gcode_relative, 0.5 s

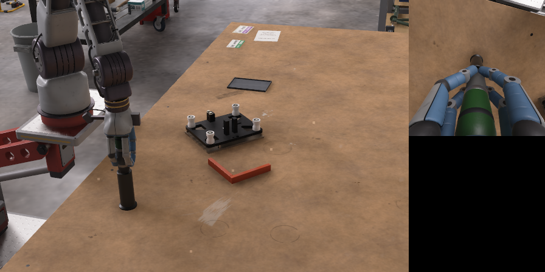R 619 -279 138, 1 0 -100, -23 97 0, 0, tips 21 -6 144, 18 11 145, -18 5 144, -18 -6 145. Base. Camera 1272 -1524 928, -29 84 -46, 95 31 -4

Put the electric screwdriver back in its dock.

G91 G1 X-0.4 Y-0.1 Z-3.2 A0.0 B0.0 C0.0 S28.1
M100 (thumb) 1.6 -42.3 14.5
M100 (index) 0.0 52.2 22.2
M100 (middle) 0.0 51.2 21.0
M100 (ring) 0.0 -54.5 22.5
